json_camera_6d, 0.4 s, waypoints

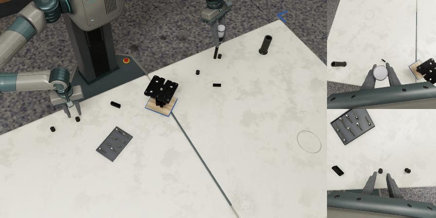R -404 19 1523, -1 52 85, -95 25 -17, 36. L 247 -298 1469, 22 71 67, -73 58 -37, 33. Base. Camera 2128, 1 -53 -85
{"right": {"position": [-0.404, 0.019, 1.523], "rotation": [0.300, 0.815, -0.496, -0.954, 0.250, -0.166], "gripper": 0.036}, "left": {"position": [0.247, -0.298, 1.469], "rotation": [0.650, 0.401, -0.646, -0.727, 0.578, -0.372], "gripper": 0.033}, "base": [0.000, 0.000, 0.000]}

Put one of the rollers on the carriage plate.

{"right": {"position": [-0.404, 0.019, 1.523], "rotation": [0.300, 0.815, -0.496, -0.954, 0.250, -0.166], "gripper": 0.036}, "left": {"position": [0.380, -0.362, 1.521], "rotation": [0.721, 0.335, -0.606, -0.644, 0.647, -0.408], "gripper": 0.018}, "base": [0.000, 0.000, 0.000]}
